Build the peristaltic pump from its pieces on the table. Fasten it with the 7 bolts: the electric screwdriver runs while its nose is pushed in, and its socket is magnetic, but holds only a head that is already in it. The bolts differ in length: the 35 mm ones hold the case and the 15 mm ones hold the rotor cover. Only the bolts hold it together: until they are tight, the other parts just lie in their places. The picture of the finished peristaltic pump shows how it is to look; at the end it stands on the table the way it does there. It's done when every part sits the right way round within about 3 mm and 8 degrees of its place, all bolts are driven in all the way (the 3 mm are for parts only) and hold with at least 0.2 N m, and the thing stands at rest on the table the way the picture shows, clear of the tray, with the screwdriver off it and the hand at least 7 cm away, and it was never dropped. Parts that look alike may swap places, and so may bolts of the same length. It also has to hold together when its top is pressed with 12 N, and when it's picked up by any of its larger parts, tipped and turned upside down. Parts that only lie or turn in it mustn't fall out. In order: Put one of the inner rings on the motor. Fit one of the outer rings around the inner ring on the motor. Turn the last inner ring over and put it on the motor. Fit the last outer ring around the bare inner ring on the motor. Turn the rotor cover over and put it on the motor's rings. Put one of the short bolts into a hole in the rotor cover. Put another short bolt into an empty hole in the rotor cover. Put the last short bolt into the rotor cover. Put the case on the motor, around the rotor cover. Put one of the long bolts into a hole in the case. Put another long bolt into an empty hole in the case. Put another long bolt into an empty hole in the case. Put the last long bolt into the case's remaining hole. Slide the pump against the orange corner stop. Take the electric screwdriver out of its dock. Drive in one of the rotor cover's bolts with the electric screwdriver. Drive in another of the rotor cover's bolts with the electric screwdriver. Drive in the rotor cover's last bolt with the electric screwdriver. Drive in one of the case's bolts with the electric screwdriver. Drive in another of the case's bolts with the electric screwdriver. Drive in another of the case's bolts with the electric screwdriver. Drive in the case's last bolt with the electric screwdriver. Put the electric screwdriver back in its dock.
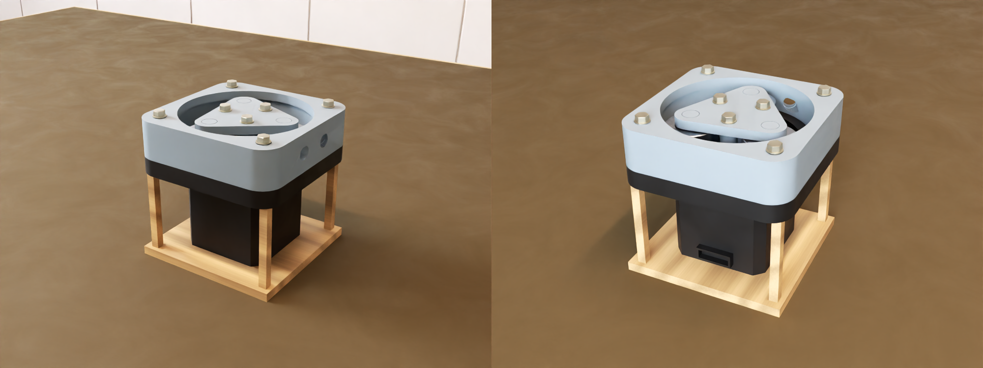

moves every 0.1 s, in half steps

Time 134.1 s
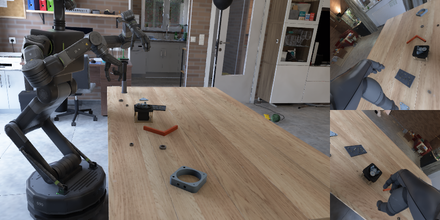C518 R441569597500600500593500535017t516524624i516568625m506544574r490540565l479539559e370555535 L462541693499600499415500553096t515512623i521394624m504394625r487393622l472396602e427532770

R503544594502478501500t502529492i503472491l501500497 L551570496500512500500
R503546594501478498500t502523493i503479492m500500497r500500497l500500497 L559566492500510500500
R503548597501478498500t499488504i498515505m500500502r500500502l500500502 L564562488498510499500
R503548597501478498500r500500502 L562556487499508497500
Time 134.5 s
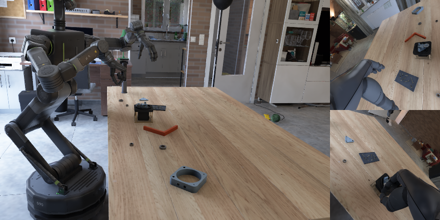C518 R443580617500600500587500550001t516536622i517558623m506544572r490540564l479539558e380562543 L475555691499600499420500560096t515512623i521394624m504394625r487393622l472396602e426538771

R503548597500480500500 L552546488499506497500
R502548596500480500500m500500501r500500501 L541536490500504500500
R502548596501478498500t500498500m500500501 L528522495500504500500
R502548599501478498500 L517514497
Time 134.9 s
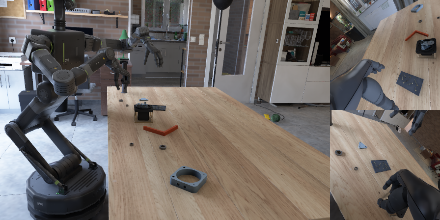C518 R445590638499600500578500562015t515526625i515568626m506544574r490540565l479539559e389568555 L483562690499600499422499562096t515512623i521394624m504394625r487393622l472396602e429542768

R502544599501478498500
R500544598500478500500e537518567 L499500497
R501546593500478500500 L497498498
R502548592501478498500
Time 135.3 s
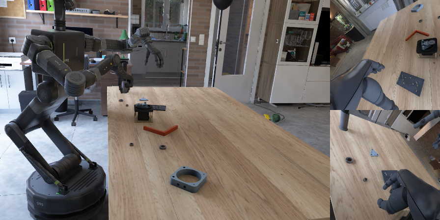C518 R446600658499600499567501574016t515526624i515568626m506544574r490540566l479539559e397573569 L484563689499600499422500562096t515512623i521394624m504394625r487393622l472396602e429543767

R501550586501480498500
R501552576501482498500
R501552562501486498500
R500552546503490499500
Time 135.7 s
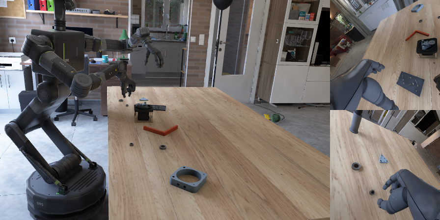C518 R447611674499600500558501582016t515526624i515568626m506544574r490540566l479539559e401577582 L484563689499600499422500562096t515512623i521394624m504394625r487393622l472396602e429542767

R502546526501494498500
R501538513501496498500
R501526506
R499516502
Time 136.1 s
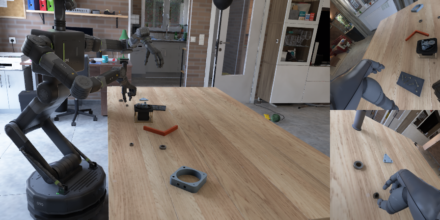C518 R447619677500600500556500583016t515526624i515568626m506544574r490540566l479539559e399580586 L484563689499600499422500562096t515512623i521394624m504394625r487393622l472396602e429542767

R498506499
hold
hold
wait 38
R496500499
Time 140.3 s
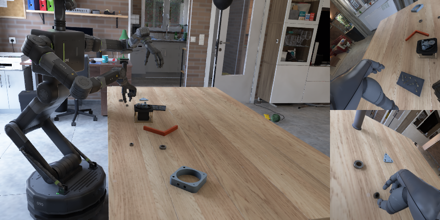C518 R448620677500600500556500583016t515526624i515568626m506544574r490540566l479539559e399581586 L484563689499600499422500562096t515512623i521394624m504394625r487393622l472396602e429542767

R496504499
R496506499
R496508499
R493508500
